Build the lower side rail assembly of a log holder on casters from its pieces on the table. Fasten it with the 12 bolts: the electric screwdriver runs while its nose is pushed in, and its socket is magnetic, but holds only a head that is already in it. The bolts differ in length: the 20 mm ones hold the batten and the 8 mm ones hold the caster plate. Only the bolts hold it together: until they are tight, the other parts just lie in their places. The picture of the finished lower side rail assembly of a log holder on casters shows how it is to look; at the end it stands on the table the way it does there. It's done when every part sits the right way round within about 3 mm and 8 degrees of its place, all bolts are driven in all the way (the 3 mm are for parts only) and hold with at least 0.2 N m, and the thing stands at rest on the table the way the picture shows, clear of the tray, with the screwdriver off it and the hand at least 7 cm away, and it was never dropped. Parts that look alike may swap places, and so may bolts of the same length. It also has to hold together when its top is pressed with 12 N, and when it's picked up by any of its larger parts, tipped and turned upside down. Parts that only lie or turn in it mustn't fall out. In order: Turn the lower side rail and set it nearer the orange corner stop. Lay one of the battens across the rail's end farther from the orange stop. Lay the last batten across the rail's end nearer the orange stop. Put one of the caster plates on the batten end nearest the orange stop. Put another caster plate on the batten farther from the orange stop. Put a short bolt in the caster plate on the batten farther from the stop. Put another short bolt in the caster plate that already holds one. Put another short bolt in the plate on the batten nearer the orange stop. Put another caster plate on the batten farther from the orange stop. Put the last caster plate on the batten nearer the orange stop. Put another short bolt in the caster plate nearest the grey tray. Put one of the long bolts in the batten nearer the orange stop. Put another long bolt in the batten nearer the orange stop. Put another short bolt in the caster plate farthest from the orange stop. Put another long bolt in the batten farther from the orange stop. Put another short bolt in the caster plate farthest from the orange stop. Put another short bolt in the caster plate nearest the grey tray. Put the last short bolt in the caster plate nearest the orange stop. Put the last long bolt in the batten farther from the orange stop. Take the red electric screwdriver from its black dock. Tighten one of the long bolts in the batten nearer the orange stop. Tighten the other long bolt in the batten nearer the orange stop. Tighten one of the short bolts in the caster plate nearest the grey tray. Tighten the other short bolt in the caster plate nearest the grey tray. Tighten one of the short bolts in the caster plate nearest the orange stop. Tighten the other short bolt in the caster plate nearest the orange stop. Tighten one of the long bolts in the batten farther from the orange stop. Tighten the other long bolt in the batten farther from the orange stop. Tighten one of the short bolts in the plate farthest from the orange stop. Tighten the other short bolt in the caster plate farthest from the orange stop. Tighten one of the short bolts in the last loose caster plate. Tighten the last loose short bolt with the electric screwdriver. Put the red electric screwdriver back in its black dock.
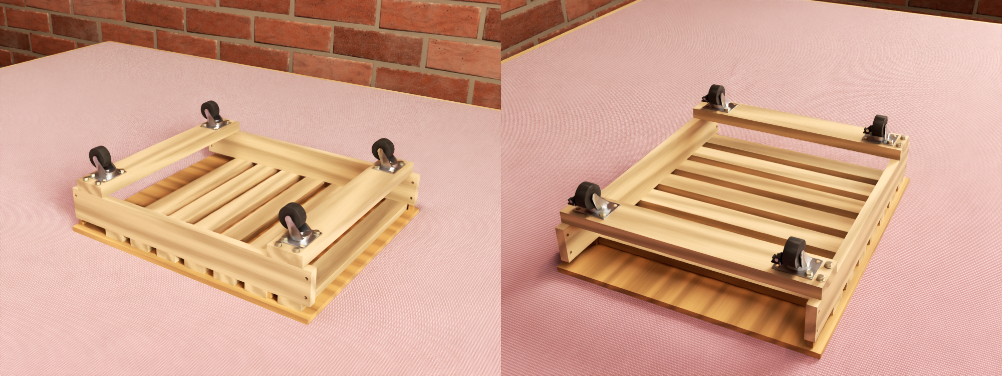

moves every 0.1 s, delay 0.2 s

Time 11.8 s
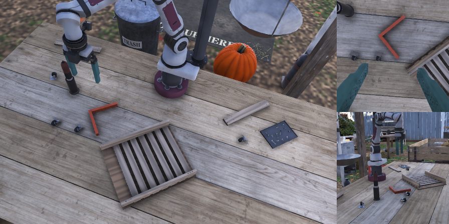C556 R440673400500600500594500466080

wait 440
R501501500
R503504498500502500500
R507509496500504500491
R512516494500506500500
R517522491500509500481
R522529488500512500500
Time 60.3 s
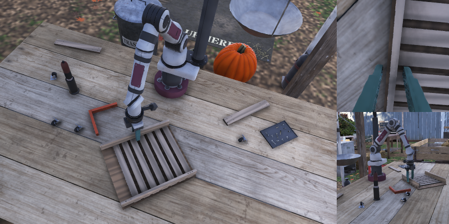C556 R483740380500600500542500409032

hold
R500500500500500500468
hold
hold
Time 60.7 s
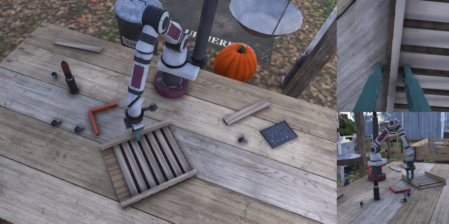C556 R483741380500600500542500409032

hold
hold
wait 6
R500498500
R500497500
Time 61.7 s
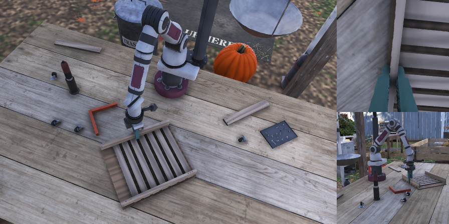C556 R483741380500600500543500410009

R500495500
R499492500500499499500
R496491499499497499500
R493489497498494499500
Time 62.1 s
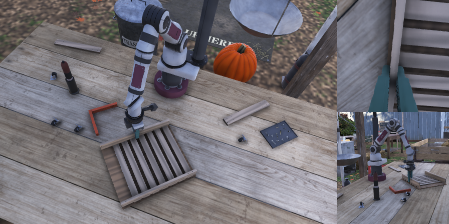C556 R483739380500600502543502410009

R488489495497490499500
R484491494497488499500
R480494492497485499500
R476496491497481499500
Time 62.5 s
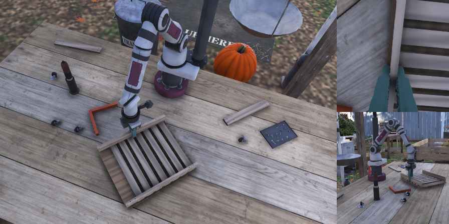C556 R478736379500600503554502416009

R475497489497479499500
R476497487497479499500
R477498486498478499500
R478498485498478498500
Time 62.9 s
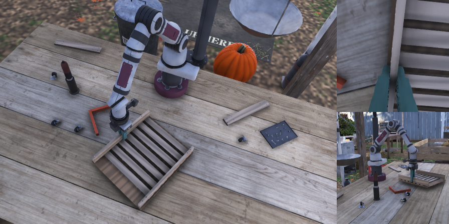C556 R468735375499600502577502437009

R481498483498478498500
R484498482498478498500
R486498483498478498500
R488499483498480498500
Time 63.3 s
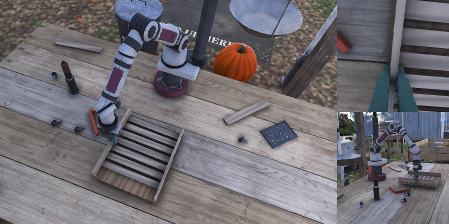C556 R459735368499600502595502468009

R492501484498482498500
R495503486499485498500
R497505490500489497500
R498506493500493497500
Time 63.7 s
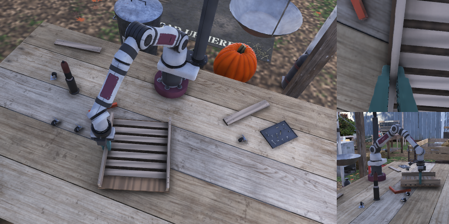C556 R454735361498600501600502500009

R499506496499496497500
R500505499500498497500
R501504501
R501502501500500497500
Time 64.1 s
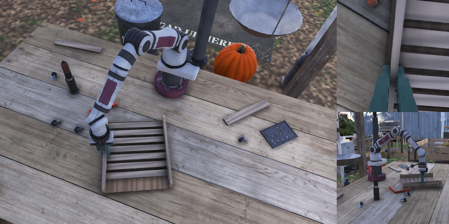C556 R453739358498600500599502510009

R501501501
R501500500
hold
R501499500
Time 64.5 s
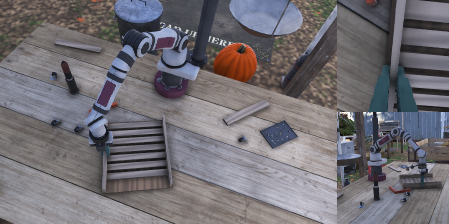C556 R453740358500600500599500510009

hold
hold
hold
R501501500500500500517
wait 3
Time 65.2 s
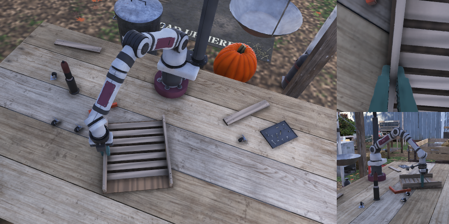C556 R453741358500600500599500511015

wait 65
R500499500
R500497501
R500494501
R500489501
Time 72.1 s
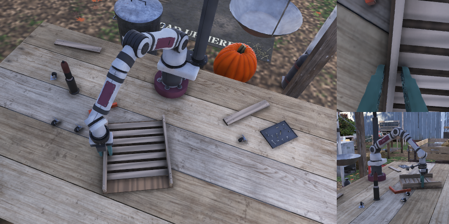C556 R454740358500600500599500511026

R499484501500502499500
R497481504501505499500
R494479507502509499505
R490480513502516499500
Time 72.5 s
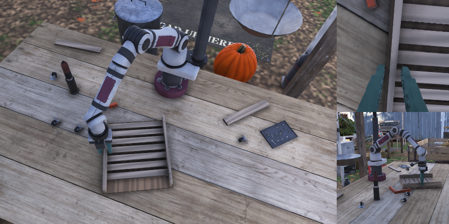C556 R453735358501600500600499508026

R487484518502522499500
R483489524503527498500
R479494528504530499500
R474499531505532500500
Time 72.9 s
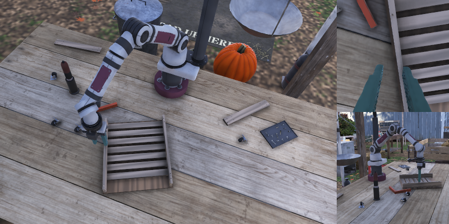C556 R448727365503600502598498481031

R470502532505533501504
R467504531504533502500
R467504530503533503503
R466503530503533503500
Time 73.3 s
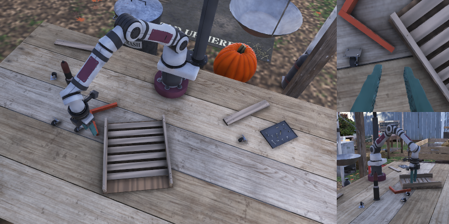C556 R436726378505600507578500437035

R466502530503533503500
R467504530502533504500
R469505530502533504505
R470504532501533504500
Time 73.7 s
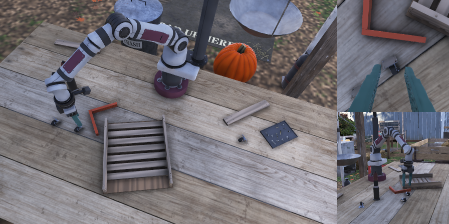C556 R421728390505600507537505407038

R470503533501533504500
R470504532501533504500
R469505532501533505505
R468504532501533505500
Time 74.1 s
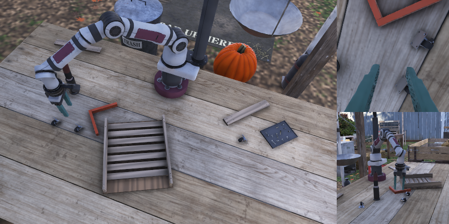C556 R407729404504600506487507401043

R468503532500532506500
R469502533500532506500
R470500534499533506504
R473499535499533506500
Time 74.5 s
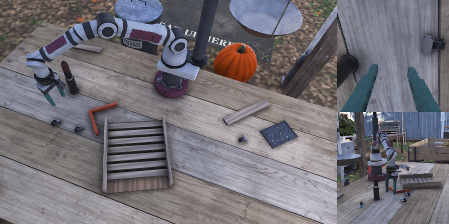C556 R393731418501600505440504420048

R478499537499532505503
R485499540499532503500
R492500542499533502500
R498501544500533500500
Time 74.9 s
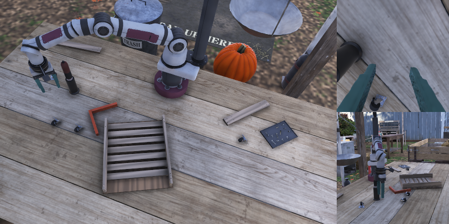C556 R382731433497600504409499459055

R504502546500533499503
R509503546500533499500
R511503545500533498500
R512502544499533498500
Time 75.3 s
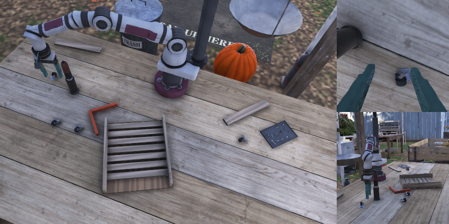C556 R381731453499600504400499508058

R513502543500533498500
R514501542500533499500
R515500542500533499500
R514501543501533500500
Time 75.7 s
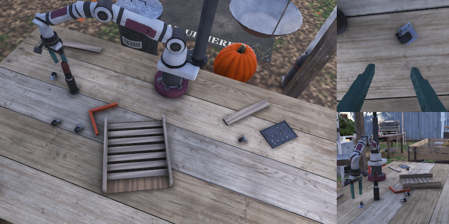C556 R386732473503600501417502556058

R513501544501533500500
R513500544501533500500
R514500544502533501500
R514501542502532502500
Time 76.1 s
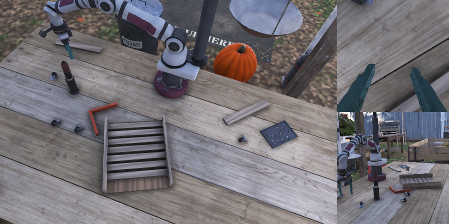C556 R392733492504600499455502589058

R514501538501530502500
R511500532501525501500
R508500525502520501500
R506500517502514501500
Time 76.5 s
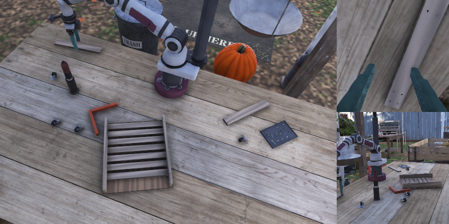C556 R397733510501600499501501600058

R504500510501508500500
R502500504500504500500
hold
hold
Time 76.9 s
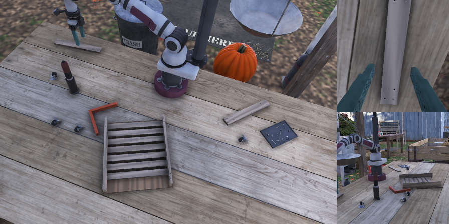C556 R399733517500600500520500598058

R500500500
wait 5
R500501500
R500505500
R499509500
R499515499
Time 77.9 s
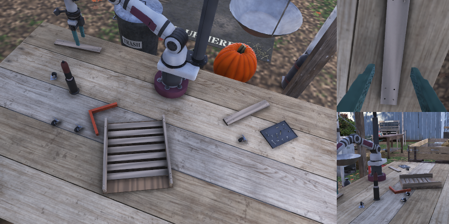C556 R399733517500600500520500598058

R500519499
R500518500
R500515500
R500510500
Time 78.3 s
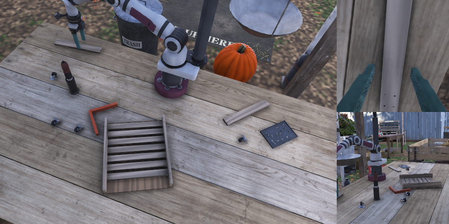C556 R399739516500600500520500598058

R500506500
hold
hold
R500500500501500500460
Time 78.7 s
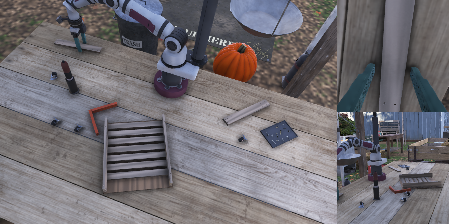C556 R399744516500600500520500598058

R500500500501500500460
R500500500500500500460
R500500500500500500460
R500500500500500500462
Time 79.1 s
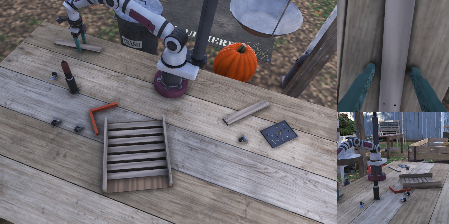C556 R399744516500600501520499598053

hold
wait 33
R500498500
R500495500
R498492496500498500500
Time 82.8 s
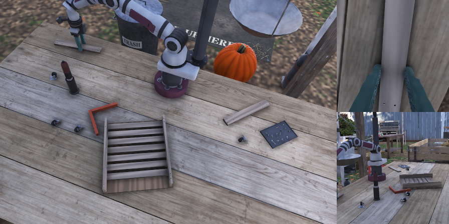C556 R399744516499600501520499598037

R496489490499495500500
R494487481499491499500
R491485472499487499500
R489487462498482499500
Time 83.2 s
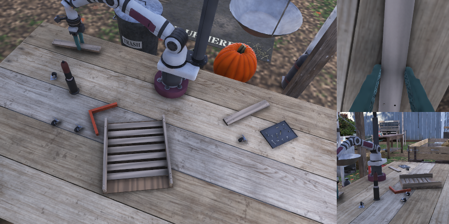C556 R398740513500600500515500599037

R486488455498479500500
R486489451498477500500
R486490450498476500500
R486491450499476500500
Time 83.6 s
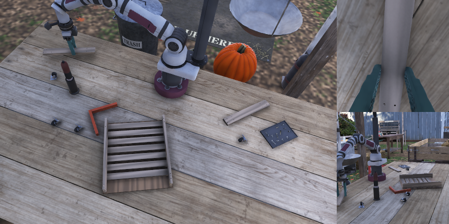C556 R393734496501600499486501599037

R486492449499476500500
R486494449500476501500
R486496448500475501500
R487498448500475501500
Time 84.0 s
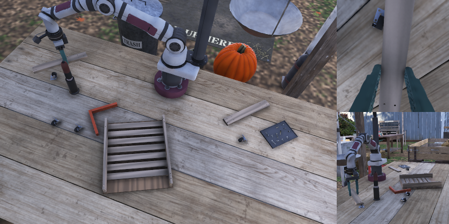C556 R388731473501600499451501587037

R489501448501474502500
R491501449502473502500
R495499449502471501500
R500497448502470501500
